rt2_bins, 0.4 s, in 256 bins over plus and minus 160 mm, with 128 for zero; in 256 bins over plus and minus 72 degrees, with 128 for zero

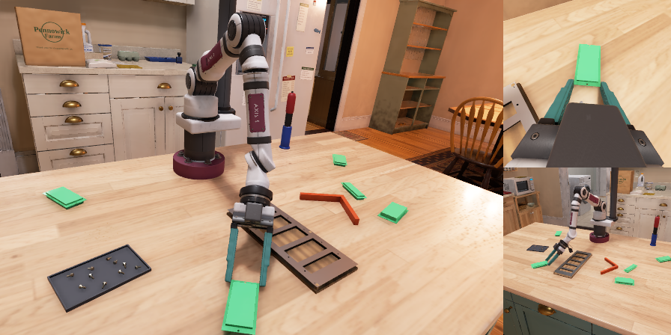R 513 -162 17, 57 -48 -67, -64 -76 0, 52. Camera 863 -447 431, -73 56 -39, 58 81 9

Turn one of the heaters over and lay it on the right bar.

0 121 127 168 137 132 124 122
